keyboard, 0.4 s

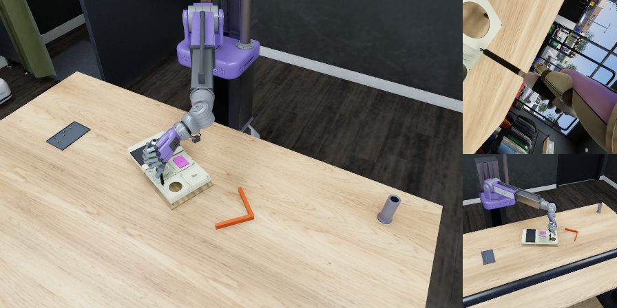R -273 832 813, -95 30 5, -2 12 -99, 0, tips 65 96 79, 21 45 88, 5 36 82, -11 35 79, -28 40 74. Base. Camera 1021, 1 71 71, 100 -1 0

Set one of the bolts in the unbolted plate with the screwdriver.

> a3 r1
